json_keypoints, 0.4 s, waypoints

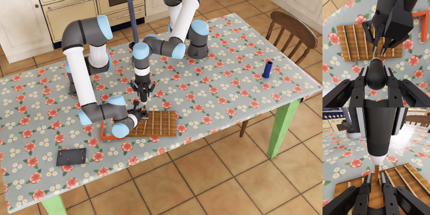R 483 -181 853, -63 63 -44, 70 71 1, 20. L 458 -152 954, 4 -3 -100, -50 -87 0, 35. Camera 1603 -565 2151, -62 28 -73, 42 91 -1
{"right": {"points": [559.0, -256.5, 906.0, 468.9, -194.8, 852.5, 497.0, -166.3, 852.8]}, "left": {"points": [453.0, -148.8, 1074.3, 443.8, -176.1, 954.6, 471.5, -128.1, 954.3]}}

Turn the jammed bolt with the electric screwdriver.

{"right": {"points": [559.0, -256.4, 906.1, 469.9, -193.7, 852.5, 495.9, -167.4, 852.9]}, "left": {"points": [452.9, -148.8, 1075.9, 446.3, -171.8, 956.1, 469.0, -132.5, 955.9]}}
